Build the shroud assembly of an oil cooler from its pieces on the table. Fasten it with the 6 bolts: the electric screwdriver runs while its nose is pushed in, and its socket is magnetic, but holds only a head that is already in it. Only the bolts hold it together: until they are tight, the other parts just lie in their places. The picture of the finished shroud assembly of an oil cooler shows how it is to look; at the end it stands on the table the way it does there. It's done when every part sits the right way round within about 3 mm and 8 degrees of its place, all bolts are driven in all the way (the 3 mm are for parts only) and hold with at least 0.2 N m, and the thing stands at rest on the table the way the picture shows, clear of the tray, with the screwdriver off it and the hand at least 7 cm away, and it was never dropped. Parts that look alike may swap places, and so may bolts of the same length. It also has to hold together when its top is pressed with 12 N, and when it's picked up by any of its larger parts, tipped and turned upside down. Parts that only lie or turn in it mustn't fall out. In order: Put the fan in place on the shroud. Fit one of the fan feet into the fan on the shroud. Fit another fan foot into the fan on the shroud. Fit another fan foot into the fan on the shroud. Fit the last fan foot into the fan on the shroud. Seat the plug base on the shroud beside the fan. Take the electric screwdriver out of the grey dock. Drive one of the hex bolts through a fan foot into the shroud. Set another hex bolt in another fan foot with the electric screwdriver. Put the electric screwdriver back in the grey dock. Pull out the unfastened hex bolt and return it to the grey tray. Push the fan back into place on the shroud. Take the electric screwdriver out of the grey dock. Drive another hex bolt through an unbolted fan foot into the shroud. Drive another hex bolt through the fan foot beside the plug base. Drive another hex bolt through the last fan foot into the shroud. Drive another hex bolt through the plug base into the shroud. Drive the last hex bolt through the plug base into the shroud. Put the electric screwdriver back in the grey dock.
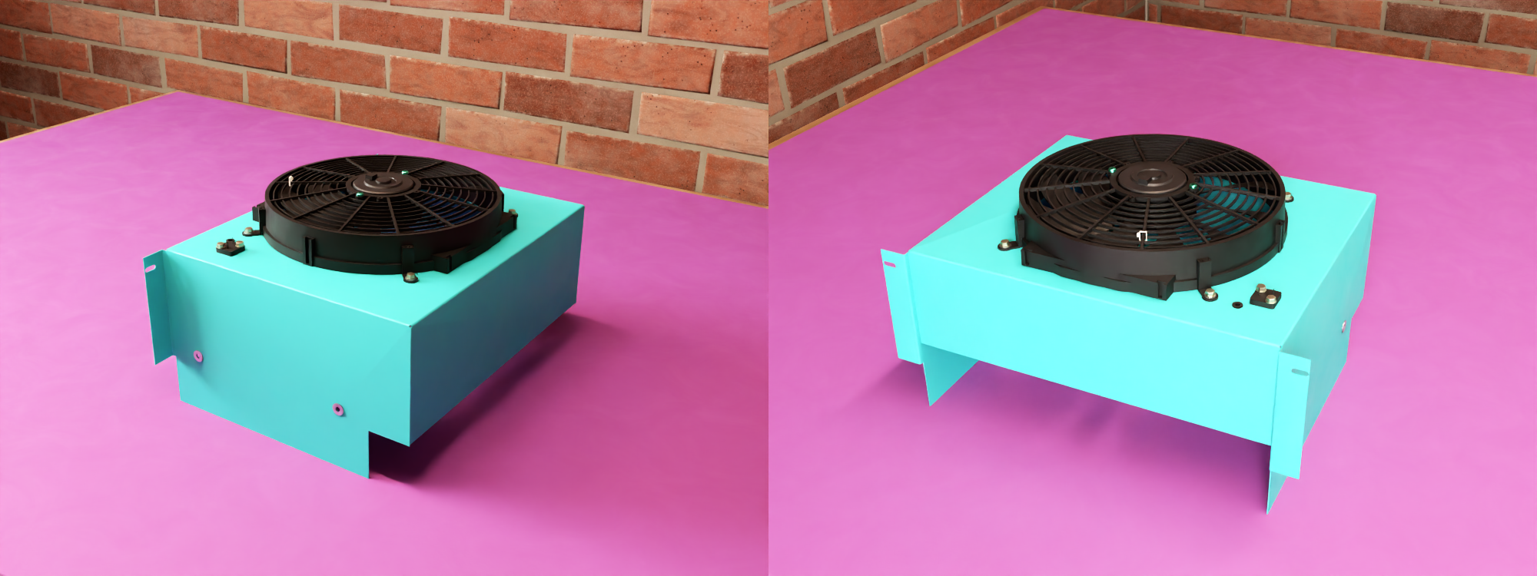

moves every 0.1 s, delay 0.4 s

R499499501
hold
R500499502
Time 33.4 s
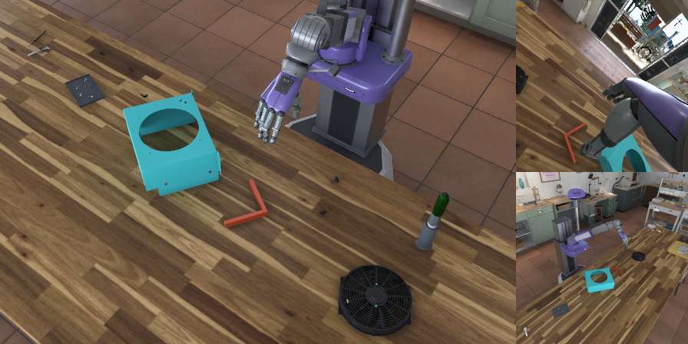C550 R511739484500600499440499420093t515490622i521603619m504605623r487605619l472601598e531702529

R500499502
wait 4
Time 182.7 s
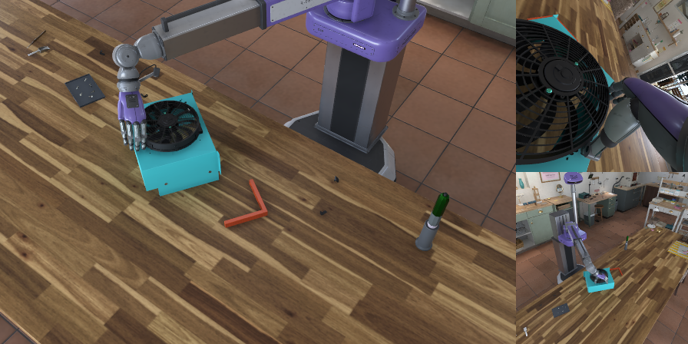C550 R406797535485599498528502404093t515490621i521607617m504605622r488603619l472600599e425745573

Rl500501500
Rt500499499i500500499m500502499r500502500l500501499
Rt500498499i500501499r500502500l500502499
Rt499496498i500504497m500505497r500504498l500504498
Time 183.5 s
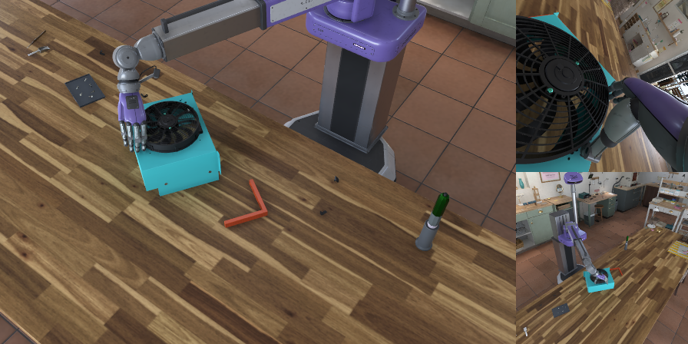C550 R406798535485599498528502404093t515487620i521611615m504608620r488606619l472603598e425745573

R498495500t502499500
R497490500
R497483500
R497479500
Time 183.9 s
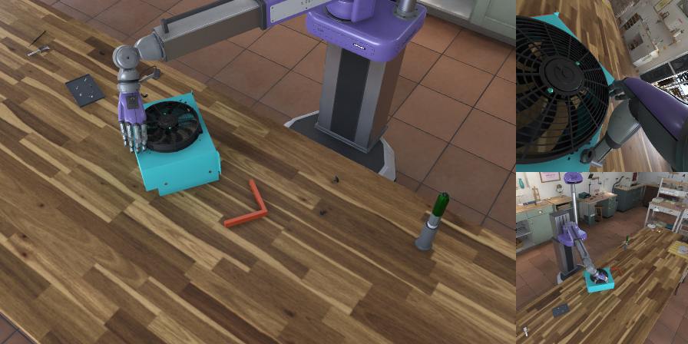C550 R406798535485599498528503404093t514482617i521613613m504614618r487614614l472608594e425745573

R498478500i500500501
R499482500
R500489500
hold
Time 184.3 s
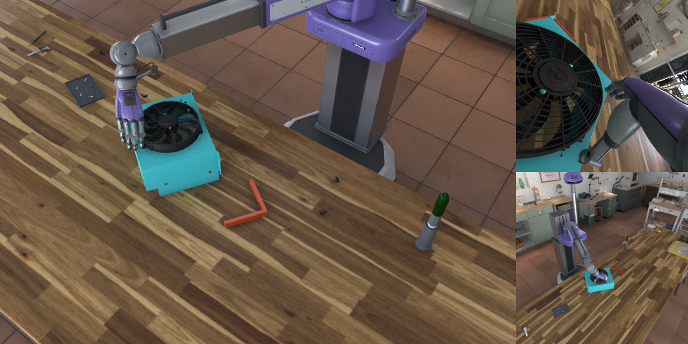C550 R405792534485599498528503404093t515481617i521613613m504614618r487614614l472609593e424740573

R501499501
hold
hold
hold
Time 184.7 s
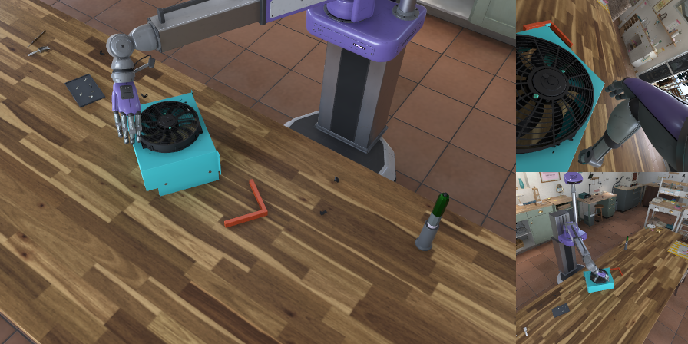C550 R404787534485599498528503404093t515481617i521613614m504614618r487614614l472609593e423736573

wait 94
Ri499499500m500498501
Rt500502502i498496502m500480503r500489504l500498501
Rt502505503i496493503m500451496r500459504l501478510
Rt502508504i495492504m502436479r502432486l504447507
Rt500507503m502449471r503434465l508433485
Rr500461467l509449469
hold
Rt499500500m501495492r501497494l503493486
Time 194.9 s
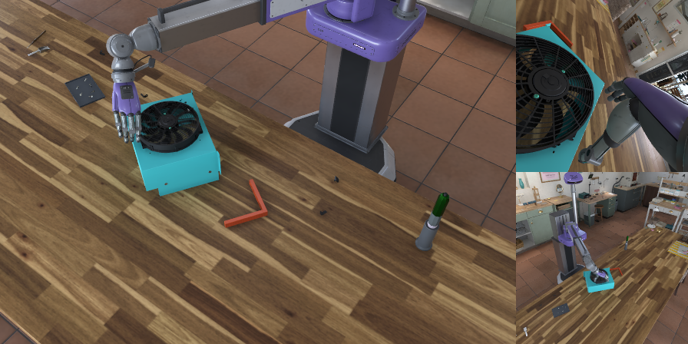C550 R404787534485599498528503404093t516484619i518608617m503578619r488586619l472596600e423736573

Rr501498493l502498495
hold
hold
hold
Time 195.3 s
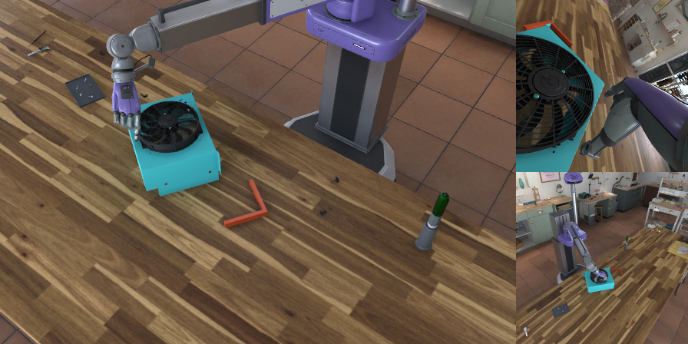C550 R404787534485599498528503404067t515490622i516604618m505539592r490533585l481534574e423736573

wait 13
R500499503500501501500t500503500i500498501
R498498507501504504500t500507500i500495502
R496498513502507508500t500509500i500492502
R496498518503510512500t500510500i500490502
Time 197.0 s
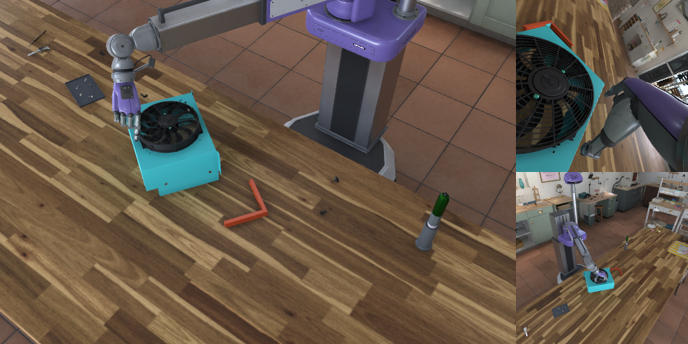C550 R404787534485599498528503404065t515490622i516604618m506536587r491532579l482532571e423736573

R495499521504511515500t500511500i500491502
R495500522505511516500t500511500i500495501
R494501522505511517500t500511500i500496501
R494502522505511517500t500508500i499494501
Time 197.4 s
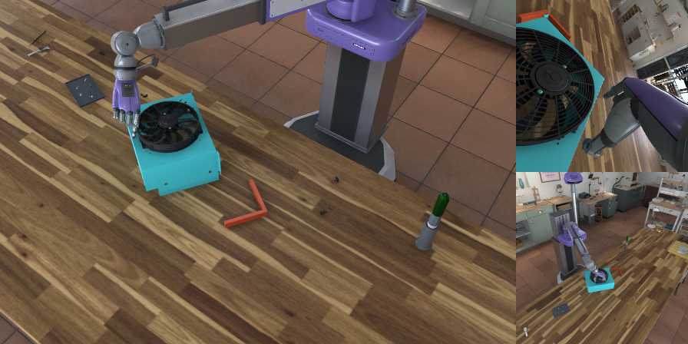C550 R402787539475597503519508402051t515499622i516595621m506536587r491532579l482532571e429736576

R495502523506511517500t500506500i499491501
R495503524506510518500t500504500i500490501
R495504524505509518500t500504500i500489500
R495505525504509518500t500504500i500490500
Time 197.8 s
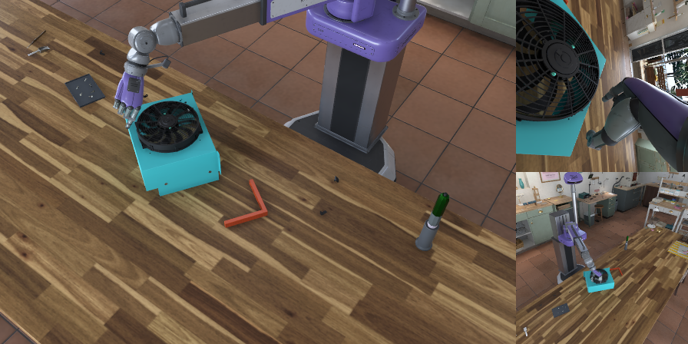C550 R399788548455588515500516401035t515512622i515588622m506536587r491532579l482532571e441737580

R496505526504509519500t500505500i500493500
R496506527505508519500t500506500i500493500
R496507528505507519500t500506500i500493500
R496509529503505520500t500507500i501492499
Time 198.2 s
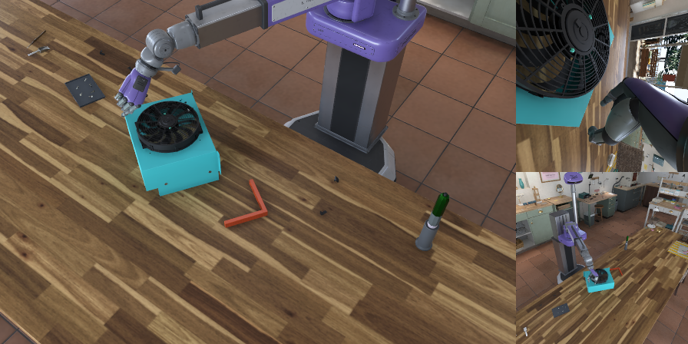C550 R396789559438574528482521404023t515518622i515575623m506536587r491532579l482532571e451743584

R497510531501502520500t500509500i501494499
R497512534498497519500t500510500
R498514536494493517500t500505500i500501500
R502517536491490515500t500504500
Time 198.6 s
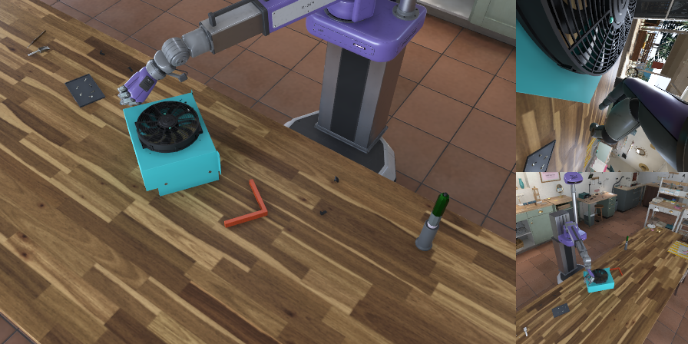C550 R393792571425553538467519408011t515525622i515566623m506536587r491532579l482532571e461754589

R504518535489490514500i499502501
R503518535489489513500
R503518535491487511500
R504519532496484506500i500497500
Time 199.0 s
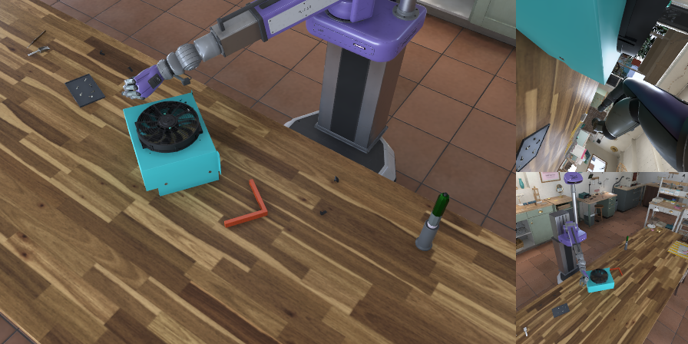C550 R393797584411535528471504404002t515533622i516564622m506536587r491532579l482532571e467769606

R505519528500482502500t500502499i500499500r500499498
R505519527503481497500t501507498i501494499m500499498r500499497l500500498
R504518525505481494500t501511496i502490498m500498496r500499496l501499496
R503517523506482492500t499497501i500499500m500500499r500500499l501500500
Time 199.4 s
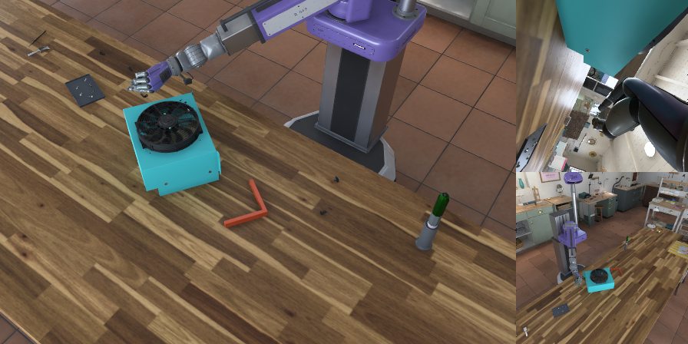C550 R394804597403523507490489401001t515534622i515564622m506536587r491532579l482532571e468783627

R502515521506483491500t499494501m500501502l500500502
R502514519506483490500t499494502i499504501
R501513517507483490500
R500512515507484489500
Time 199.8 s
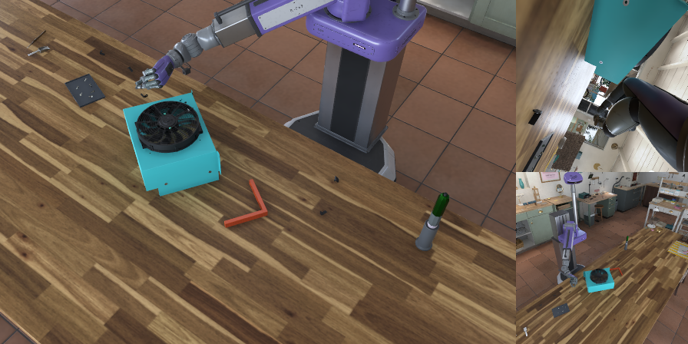C550 R397812607406529482517495402000t516541620i517557621m506536584r491531577l483532568e461786644

R500512513507484489500
R500512511507485488500
R498510510507486489500
R497508506506488491500
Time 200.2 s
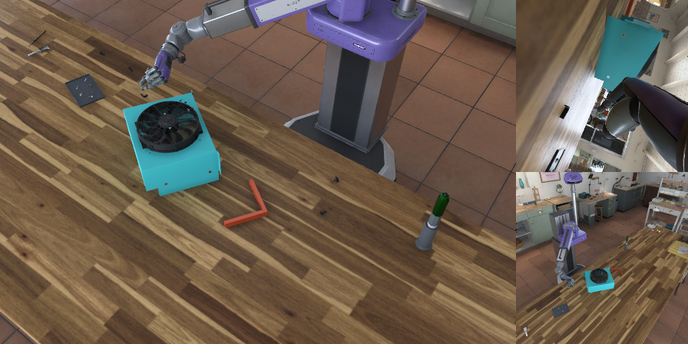C550 R399819613418544464540499408000t515535622i516561622m506536587r491532578l482532570e451785656

R497505502504491494500
hold
R499499500501499499500
hold
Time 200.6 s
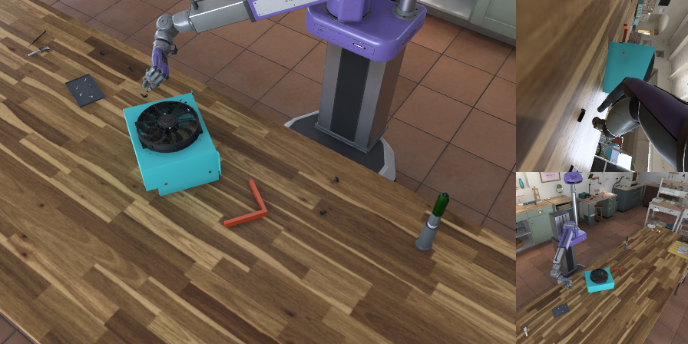C550 R400825617434559454557500418000t515535622i516561622m506536587r491532578l482532570e439784661

hold
hold
hold
hold
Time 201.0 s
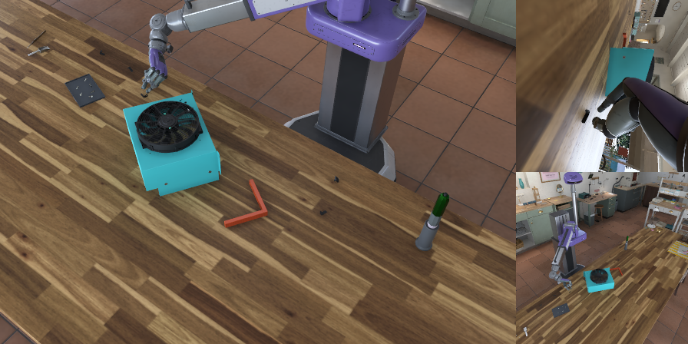C550 R399826617438562453560500420000t515535622i516561622m506536587r491532578l482532570e436784661

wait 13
R501502499
R501508498
R501513497
R498511496501501500500
R496506495
R495502495500500500500
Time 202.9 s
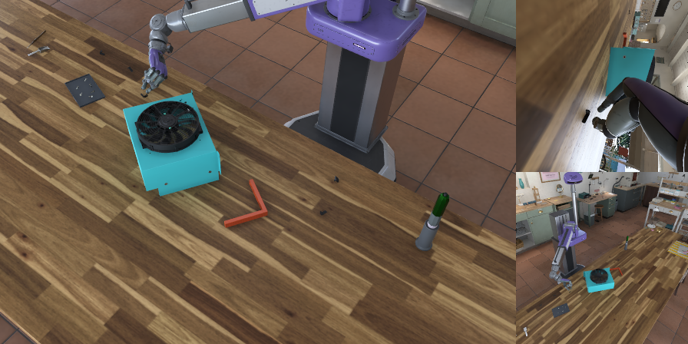C550 R399827617438562453560500420000t515535622i516561622m506536587r491532578l482532570e436785660

R495500495
R494499496
R495499496
R496500497
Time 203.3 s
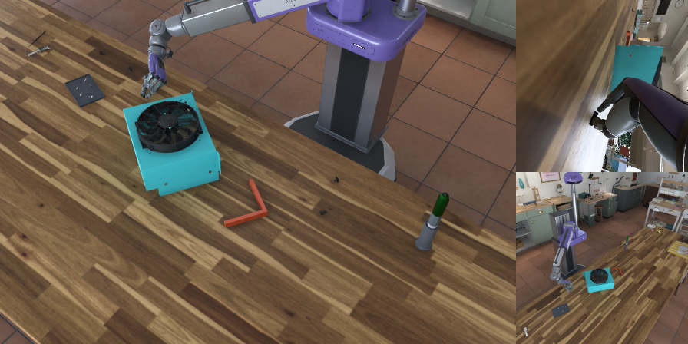C550 R398830615437563454560500420000t515535622i516561622m506536587r491532578l482532570e435788658

R497499498
R499497499
R502496500
R504496499
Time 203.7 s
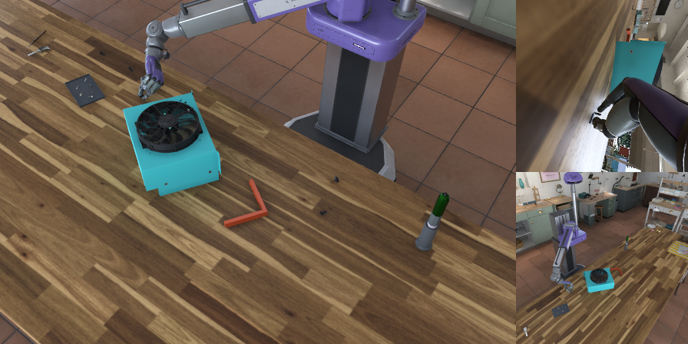C550 R395830613437563453560500420000t515535622i516561622m506536587r491532578l482532570e432788657

R505496497
R506498494
R506500494
R506501494
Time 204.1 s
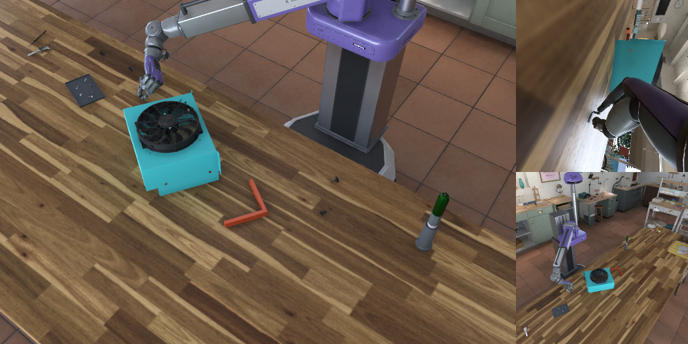C550 R395829613437562453560500420000t515535622i516561622m506536587r491532578l482532570e432787657

R505502494
R505502494
R504499495
R503493497
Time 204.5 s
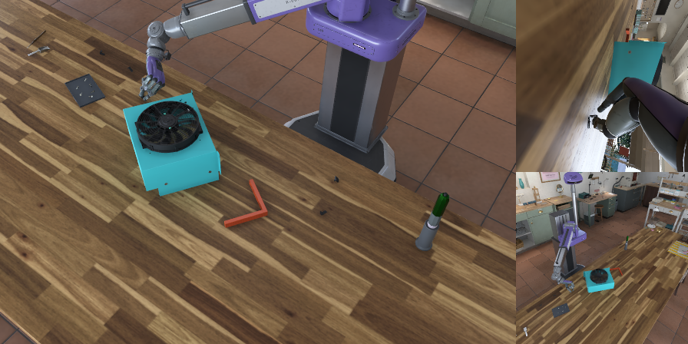C550 R398829611437562453560500420000t515535622i516561622m506536587r491532578l482532570e435787655

R500489500
R496489505
R493491509
R490494512
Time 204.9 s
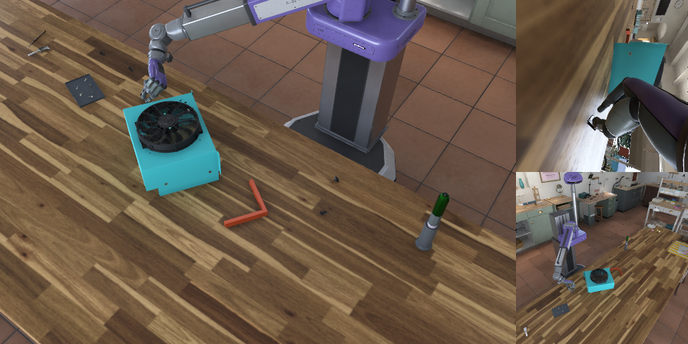C550 R399829609437562453560500420000t515535622i516561622m506536587r491532578l482532570e436787653

R491497512
R495499507
hold
R500499500
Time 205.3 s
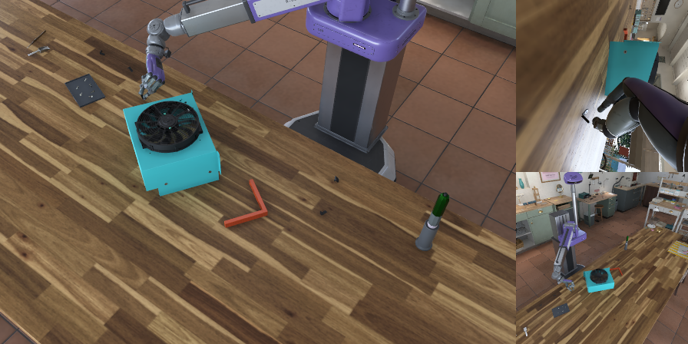C550 R396826612437563453560500420000t515535622i516561622m506536587r491532578l482532570e434784656

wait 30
R500500501499497501500
R500500502497494502500
R499501502496493502500
R499502501497494501500
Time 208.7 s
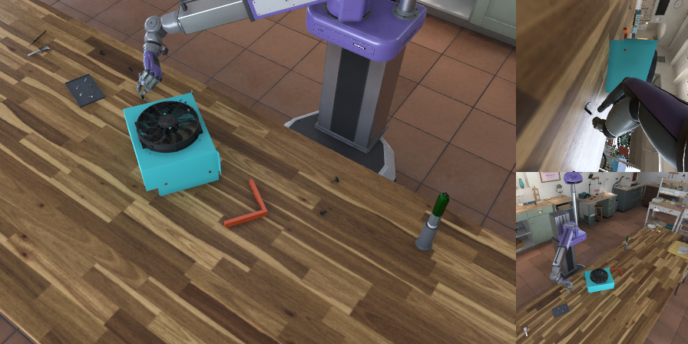C550 R395825614437562453560500420000t515535622i516561622m506536587r491532578l482532570e432784657

R500505500499496501500
R501507500
R502505499
R503502497
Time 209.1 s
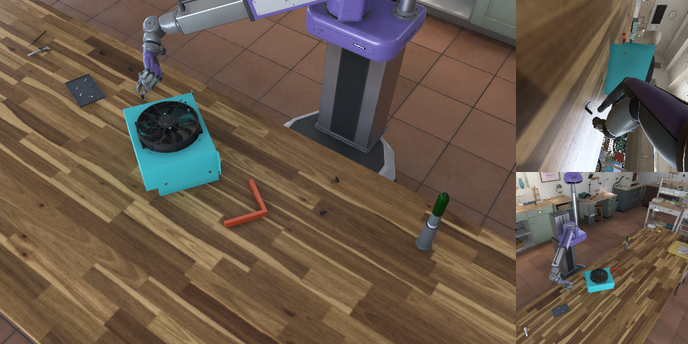C550 R395826614440559446566498425000t515535622i516561622m506536587r491532578l482532570e429786660

R504500496
R504500497
hold
R500499500
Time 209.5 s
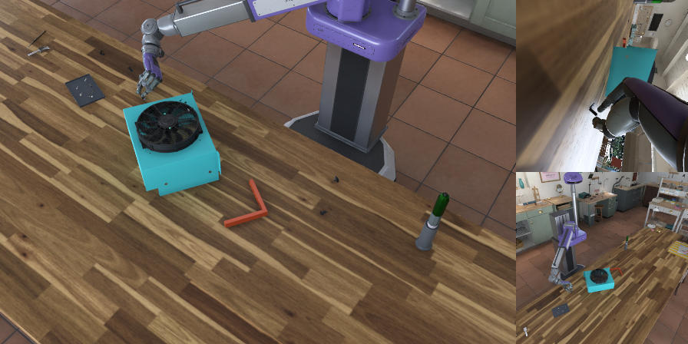C550 R395828614441559445568498426000t515535622i516561622m506536587r491532578l482532570e428788660

R499499501
hold
hold
hold
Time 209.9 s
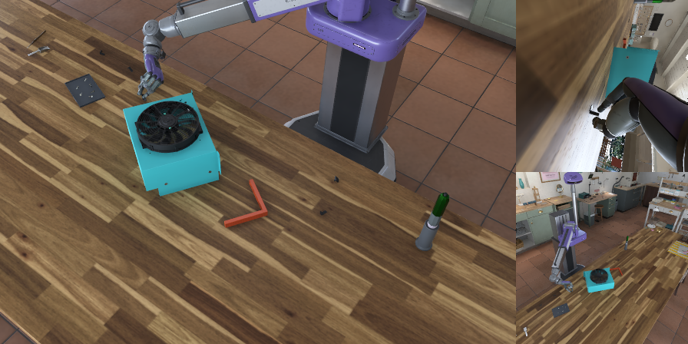C550 R396829613441559445568499426000t515535622i516561622m506536587r491532578l482532570e429788659

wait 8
Rt500504500i500497500
Rt500506500i501495499
Rt500506500
Rt500505500i501495499
Ri500498499
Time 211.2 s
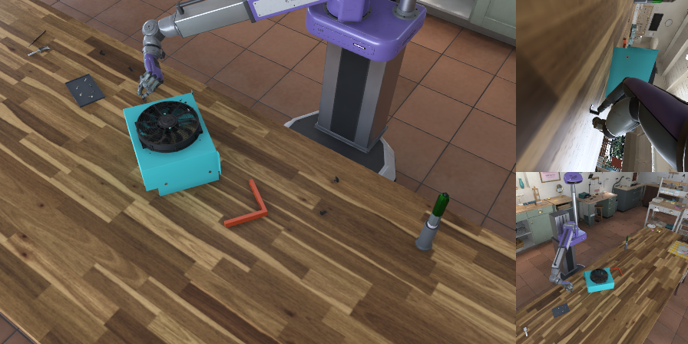C550 R396829613441559445568498426000t515535622i516560622m506536587r491532578l482532570e429788659

Rt501506497i501496499m500499498r500499498l501500500
Rt501508496i501494498m500498496r500499496l501500497
Rt501509496i501493498m500498496l502499496
Rm500498496r500499496l501499496
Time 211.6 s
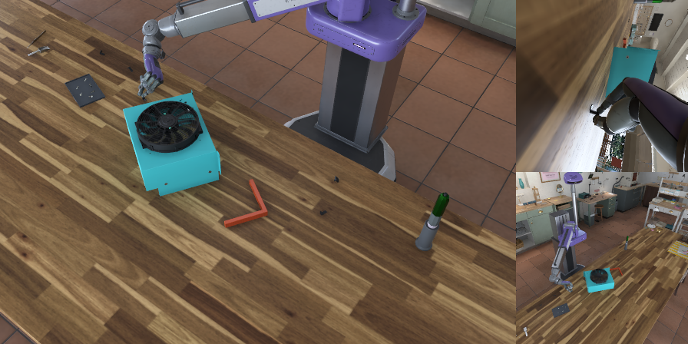C550 R396828613441559445568498426000t515539623i517555621m506537587r491532578l482532570e429788659

Rm500498496r500499496l501499496
R501498500m500498496r500499496l501500497
R501495500m500498496r500499496l501500497
R501491500m500498496r500499496l501500498
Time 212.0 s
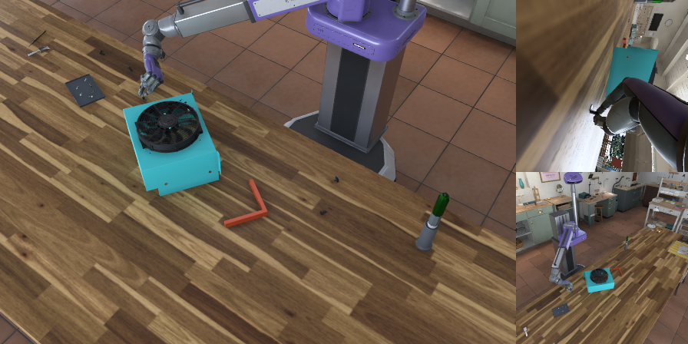C550 R396829613441559445568498426000t515540622i517554621m506536584r491530575l483531566e429788659

R501488500m501499496r500499496l500500498
R500487500m501499496r500500496
R500491500m500499496
Rm500499496
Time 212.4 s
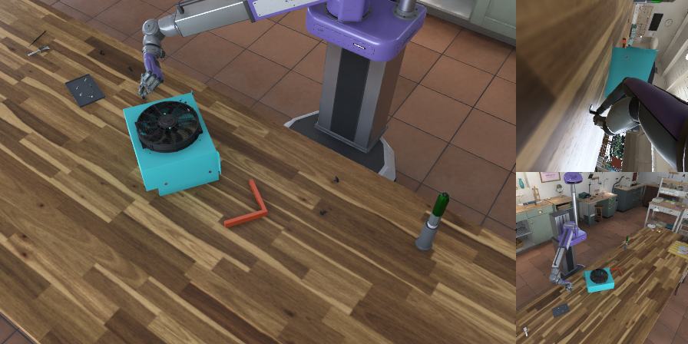C550 R396827613441559445568498426000t515540622i517554621m506534581r492529571l483531562e429787659

Rm500499496r500500497
hold
Rm500499498
hold
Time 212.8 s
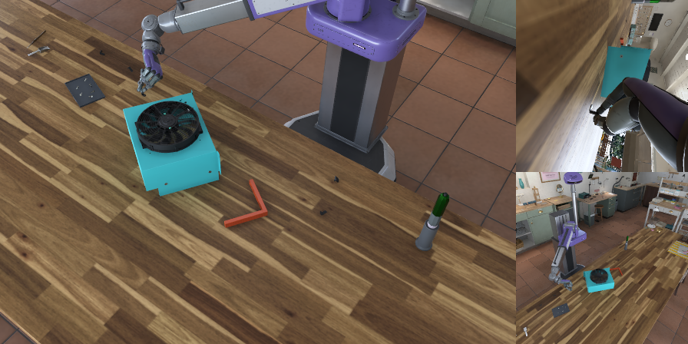C550 R396824613441559445568499426000t515540622i517554621m507534576r492529568l483531560e429784659

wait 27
R503495498
R507485495500499500500
R514475490
R523469485500498500500
R530467480500497500500
R534468477500497500500
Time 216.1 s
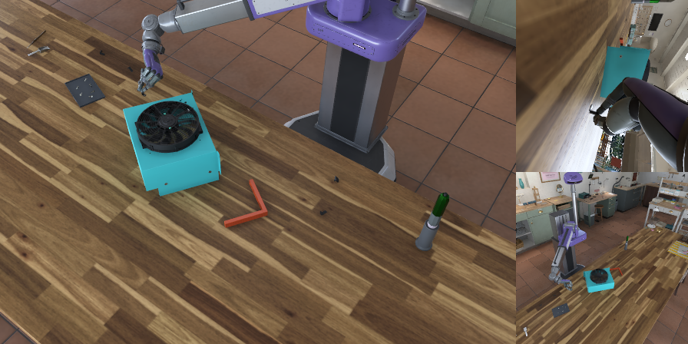C550 R397821612441559444568498427000t515540622i517554621m507533575r492529567l483531560e430782658

R535471475500497500500
R535474474500496499500
R536476472500496499500
R537477471500496499500
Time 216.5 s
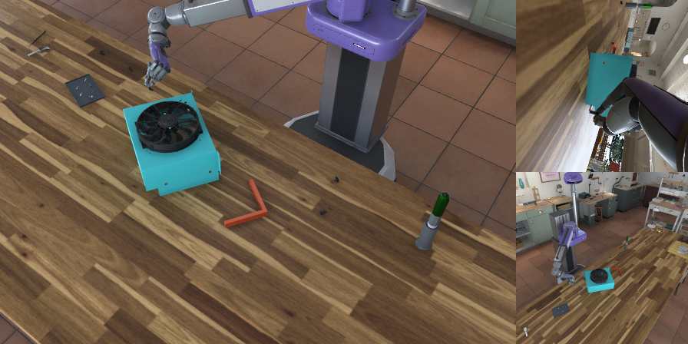C550 R408808604443559443570499429000t515540622i517554621m507533575r492529567l483531560e440770652

R537478470499496499500
R535480469499496499500
R534482468499496499500
R534484466499496500500
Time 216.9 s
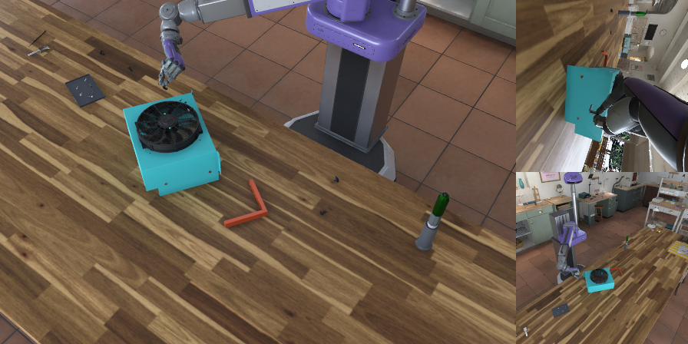C550 R423798593446560441573499432000t515540622i517554621m507533575r492529567l483531560e453761642

R533486464499496500500
R532488461499496499500
R530489459498496499500
R527491458498497499500
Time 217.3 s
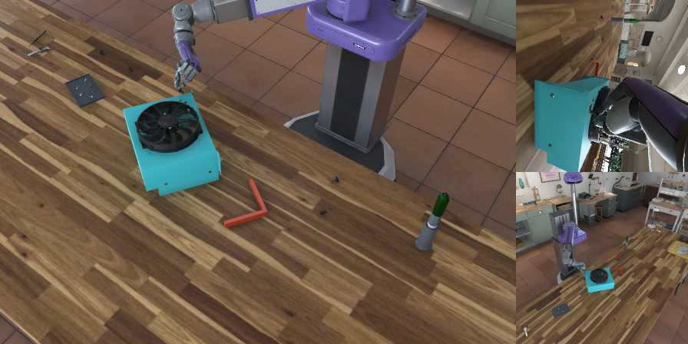C550 R438790578450560438577498436000t515540622i517554621m507533575r492529567l483531560e465754631

R523493456499497499500
R517495453499496500500
R510497451
R502500452499498500500
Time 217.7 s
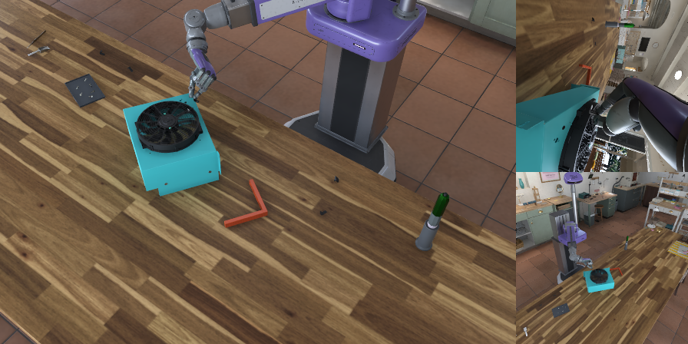C550 R450786561454560435580496440000t515540622i517554621m507533575r492529567l483531560e474751618

R496504457500498501500
R491507468
R491507482501499501500
R495504493
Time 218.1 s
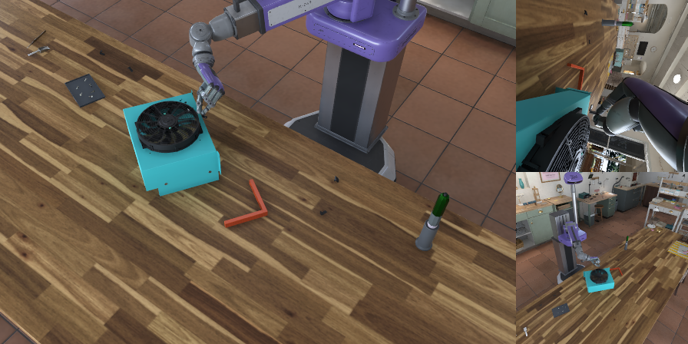C550 R455785541456560433582496443000t515540622i517554621m507533575r492529567l483531560e475751601

hold
hold
hold
hold
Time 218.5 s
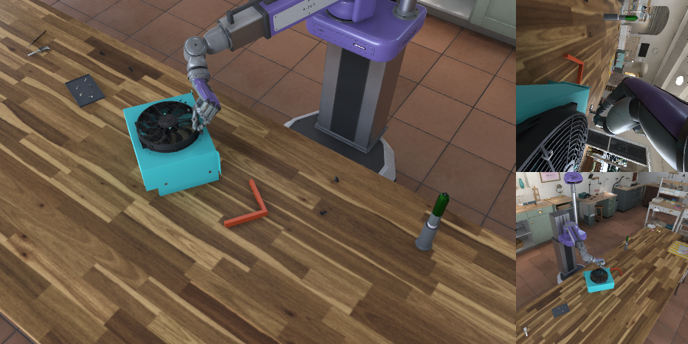C550 R452788531457560433583498444000t515540622i517554621m507533575r492529567l483531560e471752592

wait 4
Rt501508498
hold
hold
Rt501508497
hold
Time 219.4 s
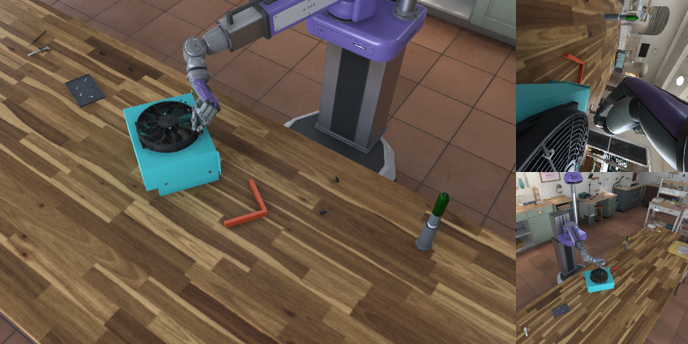C550 R452788531457560433583498444000t515540622i517554621m507533575r492529567l483531560e471752592

hold
hold
hold
hold
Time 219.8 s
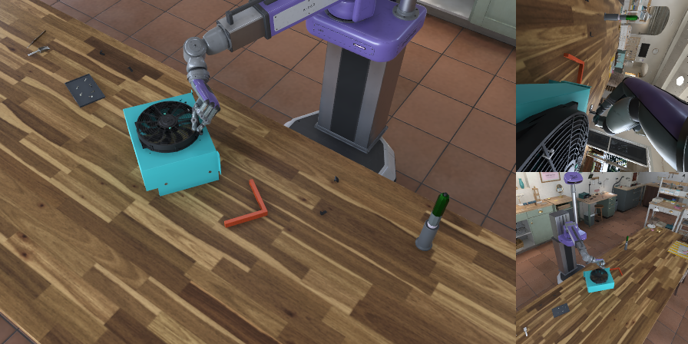C550 R452788532457560433583498444000t515540622i517554621m507533575r492529567l483531560e471752592

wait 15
R499500501
R498501502500501500500
R497503502499502499500
R497503502
R498502501
hold
hold
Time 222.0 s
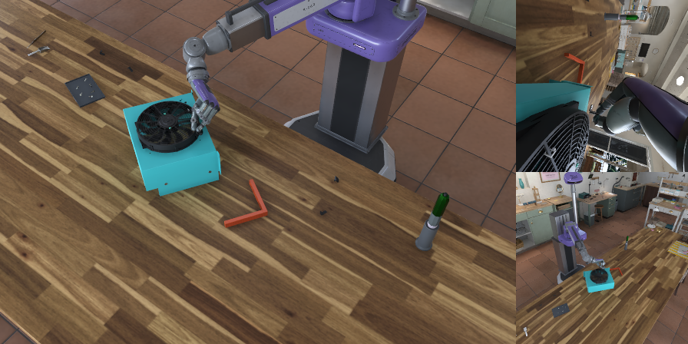C550 R452788532456560433583497444000t515540622i517554620m507533575r492529567l483531560e471753592

R500499501
hold
hold
hold
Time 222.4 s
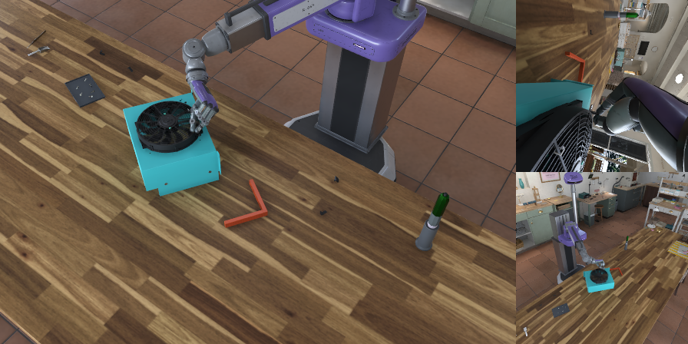C550 R451789532456560433582496443000t515540622i517554620m507533575r492529567l483531560e471754593

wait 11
Rt502509497
hold
hold
hold
hold
hold
hold
R501500501
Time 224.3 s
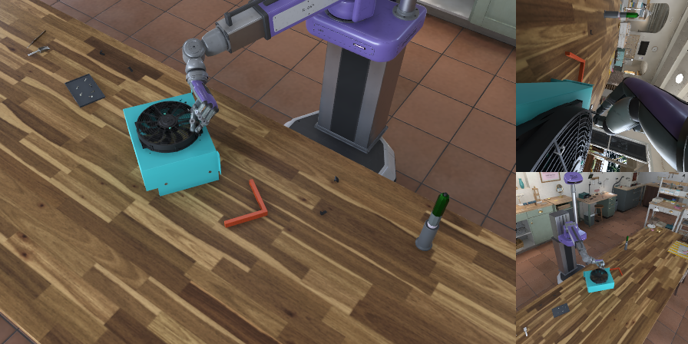C550 R451789532456560433582496443000t515540622i517554621m507533575r492529567l483531560e471754593

R501501501t501509497
R501501501
R500501501
hold
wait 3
